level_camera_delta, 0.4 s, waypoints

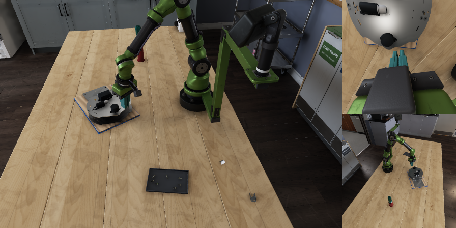R -203 666 835, -14 98 11, 62 0 79, 6. Camera 765, 0 65 76, 100 0 0

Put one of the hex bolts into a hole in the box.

R465504560500510500494
